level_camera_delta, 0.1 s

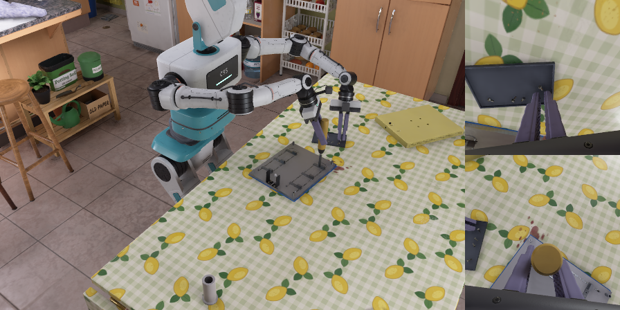R 345 998 1400, 41 91 -12, -29 0 -96, 31. L 468 1124 1588, -7 91 -41, 99 0 -17, 8. Base. Camera 1153, -1 61 79, 100 2 0

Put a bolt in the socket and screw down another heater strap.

R500507499500501500469 L501501500500500500501 B500500500
